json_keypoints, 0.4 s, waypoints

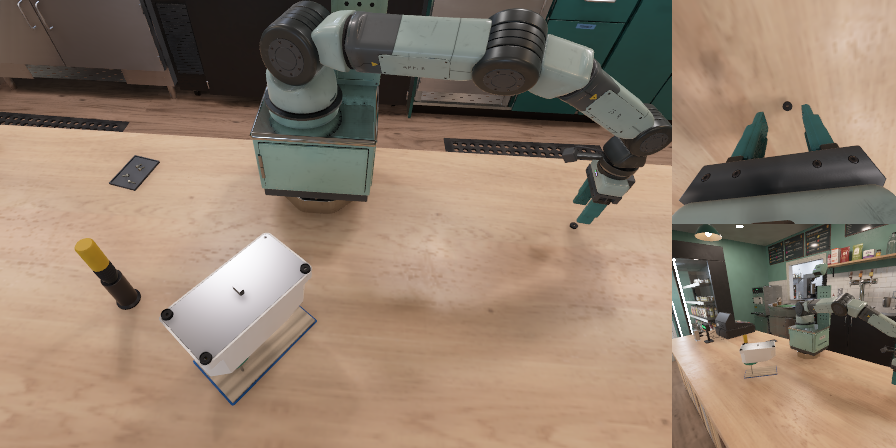R 82 614 68, 0 0 -100, -99 14 0, 49. Camera 726 97 756, -62 -5 -78, -8 100 1
{"arm": {"points": [82.1, 615.1, 188.1, 116.1, 609.6, 68.1, 48.0, 619.4, 68.0]}}

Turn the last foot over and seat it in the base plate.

{"arm": {"points": [75.9, 624.0, 159.6, 108.0, 620.2, 39.5, 43.3, 627.5, 39.7]}}
